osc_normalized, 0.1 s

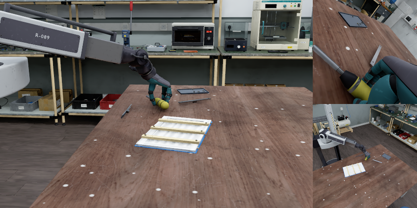R 560 492 786, 0 0 -100, 83 56 0, 27, tips 16 22 122, 21 65 123, 4 64 122, -12 63 120, -28 61 108. Base. Camera 666 -953 1165, -8 96 -26, 100 8 0

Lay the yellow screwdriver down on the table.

[0.002, -0.001, -0.009, 0.024, -0.002, 0.001, 0.73, 0.000, 0.000, 0.000, 0.000, 0.000, 0.000, 0.000, 0.000, 0.000, 0.000, 0.000, 0.000, 0.000, 0.000, 0.000, 0.000, 0.000, 0.000]
